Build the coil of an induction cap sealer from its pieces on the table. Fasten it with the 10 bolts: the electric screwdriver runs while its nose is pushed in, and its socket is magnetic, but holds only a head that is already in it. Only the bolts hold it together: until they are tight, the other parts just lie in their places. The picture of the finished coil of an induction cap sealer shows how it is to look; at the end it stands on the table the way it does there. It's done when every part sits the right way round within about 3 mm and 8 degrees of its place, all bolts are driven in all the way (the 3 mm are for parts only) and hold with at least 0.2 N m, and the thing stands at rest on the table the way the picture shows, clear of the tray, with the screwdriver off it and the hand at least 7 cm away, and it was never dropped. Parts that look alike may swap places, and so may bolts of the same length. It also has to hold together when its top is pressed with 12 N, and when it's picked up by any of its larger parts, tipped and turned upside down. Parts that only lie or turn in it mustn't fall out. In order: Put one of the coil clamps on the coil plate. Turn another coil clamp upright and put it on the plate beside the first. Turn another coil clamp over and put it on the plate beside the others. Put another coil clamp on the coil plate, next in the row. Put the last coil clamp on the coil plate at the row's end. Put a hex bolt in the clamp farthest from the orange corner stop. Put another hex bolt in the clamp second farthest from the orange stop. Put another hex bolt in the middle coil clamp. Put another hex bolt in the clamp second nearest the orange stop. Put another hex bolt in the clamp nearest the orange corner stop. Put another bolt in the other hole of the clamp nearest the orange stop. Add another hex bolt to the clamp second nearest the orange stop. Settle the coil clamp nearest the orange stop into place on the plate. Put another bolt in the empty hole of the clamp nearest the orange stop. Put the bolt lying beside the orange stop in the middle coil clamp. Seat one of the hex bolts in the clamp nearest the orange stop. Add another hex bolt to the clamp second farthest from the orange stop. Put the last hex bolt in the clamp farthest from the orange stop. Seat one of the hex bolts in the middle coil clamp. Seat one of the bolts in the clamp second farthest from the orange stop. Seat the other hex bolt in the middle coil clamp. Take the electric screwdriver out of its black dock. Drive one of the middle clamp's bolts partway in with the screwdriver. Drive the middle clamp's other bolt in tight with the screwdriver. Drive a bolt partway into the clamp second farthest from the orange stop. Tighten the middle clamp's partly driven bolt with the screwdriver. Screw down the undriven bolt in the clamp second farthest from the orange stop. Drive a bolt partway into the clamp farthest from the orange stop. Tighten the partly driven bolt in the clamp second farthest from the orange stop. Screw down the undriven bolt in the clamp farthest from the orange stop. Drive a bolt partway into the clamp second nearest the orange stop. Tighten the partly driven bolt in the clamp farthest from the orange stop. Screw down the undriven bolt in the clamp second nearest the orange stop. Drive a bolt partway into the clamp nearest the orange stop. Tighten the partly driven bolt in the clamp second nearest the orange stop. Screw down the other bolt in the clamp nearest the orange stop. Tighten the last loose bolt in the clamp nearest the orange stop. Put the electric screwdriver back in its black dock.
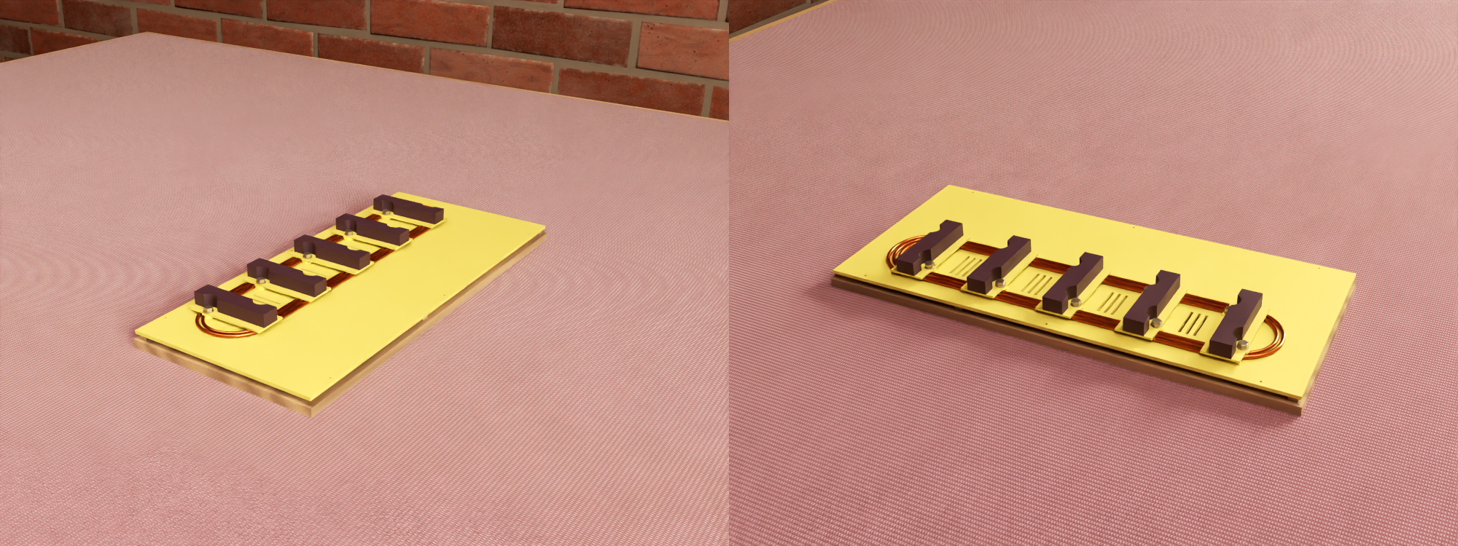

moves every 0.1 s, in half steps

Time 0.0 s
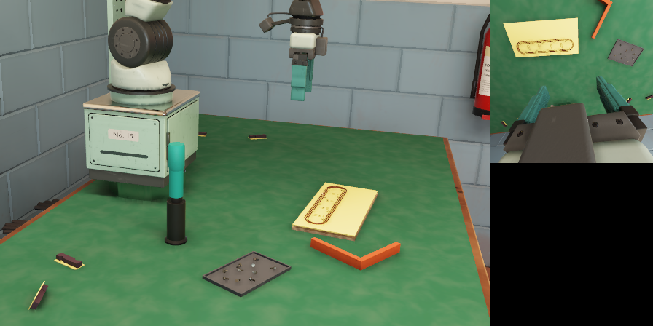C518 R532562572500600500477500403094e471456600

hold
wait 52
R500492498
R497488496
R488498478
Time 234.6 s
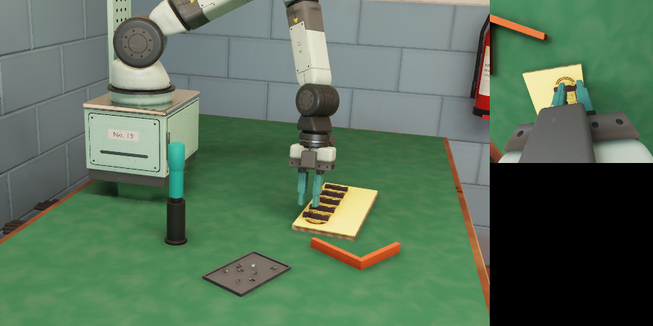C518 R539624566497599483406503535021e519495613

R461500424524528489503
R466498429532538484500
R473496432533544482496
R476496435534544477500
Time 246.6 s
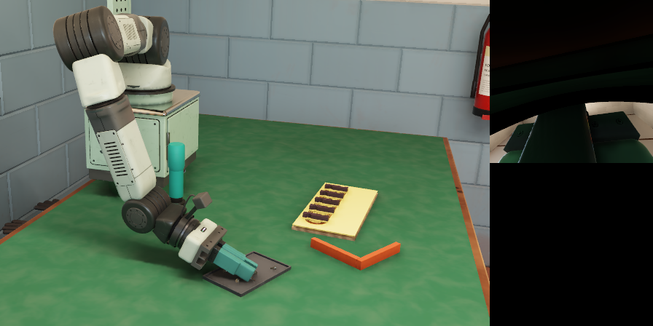C518 R508632501587540472530500595006e432531523

hold
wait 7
R500500500500500500497
hold
hold
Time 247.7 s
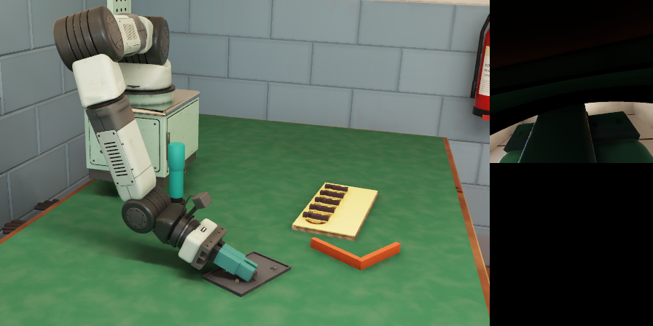C518 R508632501587540472530500595005e432531523

R500500500500500500509
hold
hold
hold
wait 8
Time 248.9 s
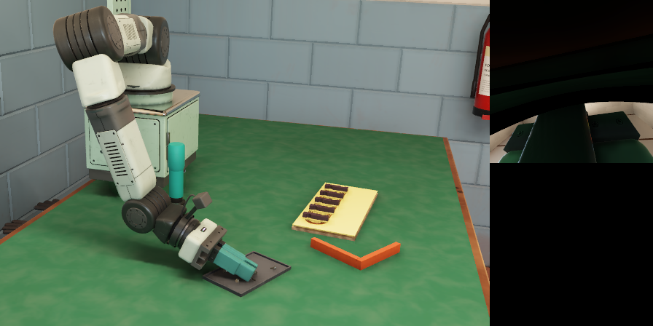C518 R508632501587540472530500595005e432531523

R500494500
R502484502
R508472511501494506500
R518466531505482515500
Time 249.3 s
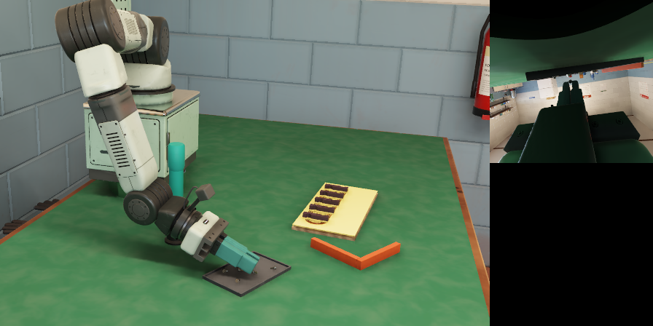C518 R510627503587543476527500596005e432527524

R528468550507470525500
R533478555504460534500
R532486553503456538500
R530490553499456541500
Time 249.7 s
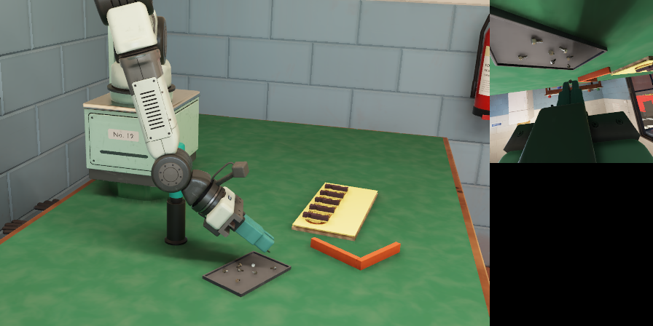C518 R516623514577564502498500600005e445510528

R528494554497456539500
R529496556495454540500
R527498556491454538500
R527498556487456537500
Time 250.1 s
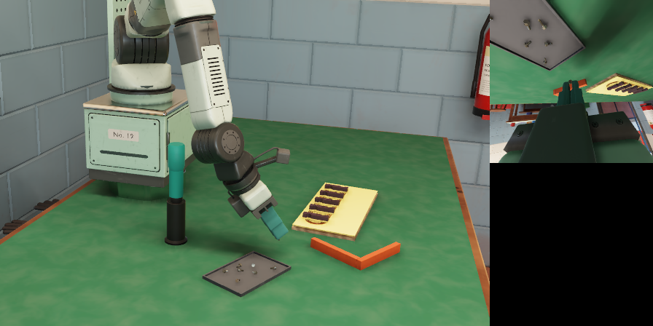C518 R522622525555582519468500595005e468499538

R527500558484456535500
R529500560480456534500
R529502560478454533500
R529502560475454531500
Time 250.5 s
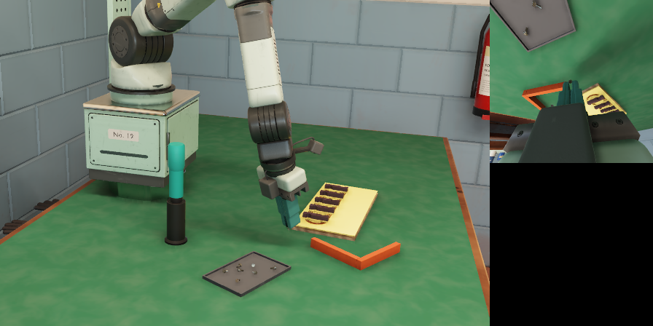C518 R529622539521596518435501576005e493493557

R527502556473456529500
R525504556470456526500
R525506558470456524500
R528506564467456520500
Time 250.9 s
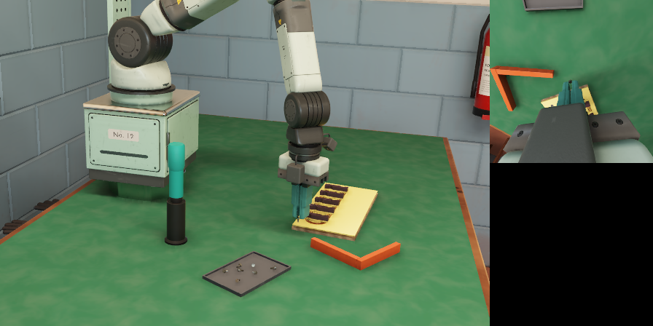C518 R535623552500600499413500550005e511493582

R534506571470462516500
R539504580481476510500
R545500587493490503500
R547498591498496500500
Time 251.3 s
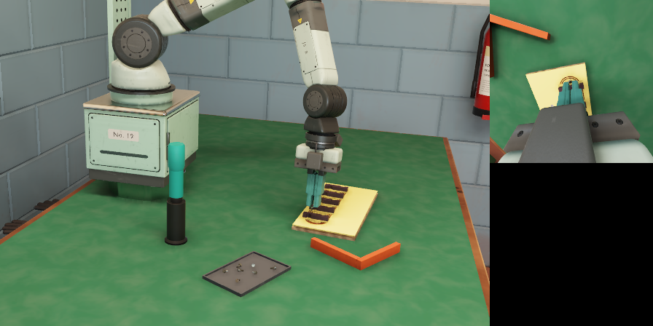C518 R544623570495599487407500536005e519495609

R550498592
R550502592
R552506592
R551512590
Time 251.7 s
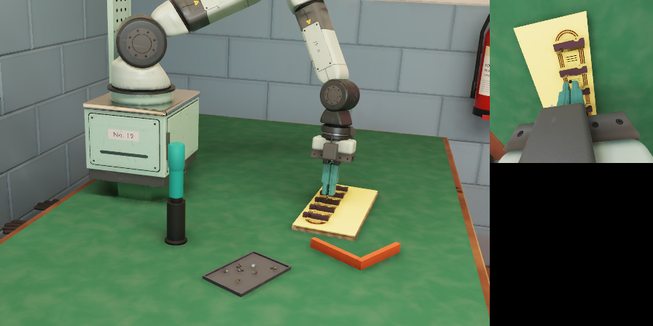C518 R555624590495599487407500535005e520499626

R545516577500500500500
R528524550
R513526526
R503520507
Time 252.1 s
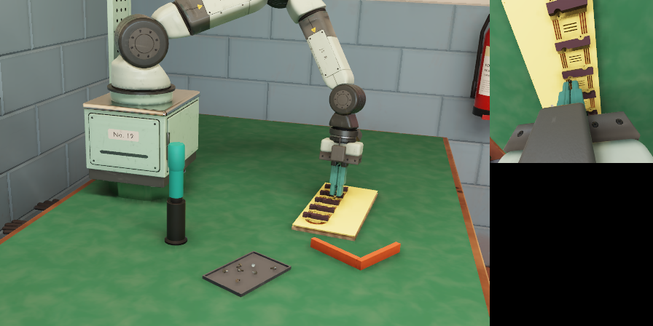C518 R560629600495599487406500535005e521505635

R500512500
hold
hold
R500500498
hold
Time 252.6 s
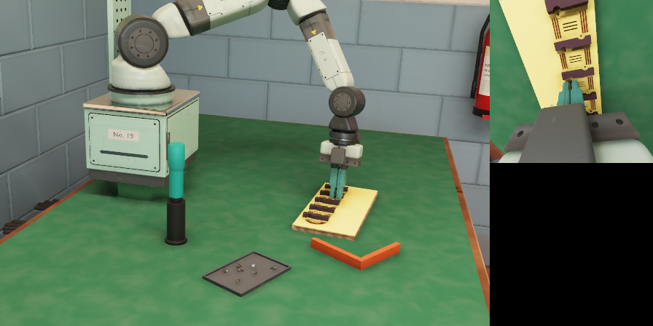C518 R560630599495599487406500535005e522506634

hold
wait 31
R500500500500502502500
R498498498499502508500
R497498496499502508500
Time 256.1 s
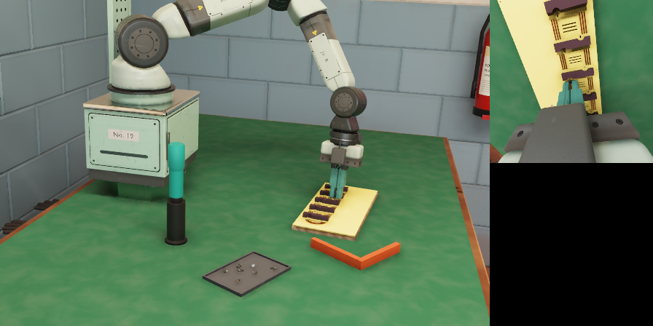C518 R560630599492599487407498536005e522507635

hold
hold
hold
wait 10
R500504500
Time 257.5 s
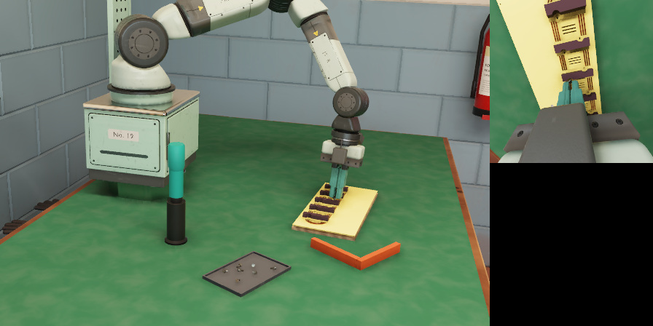C518 R560630599491599487407496537005e523508635

R500508500
R500508500
hold
hold
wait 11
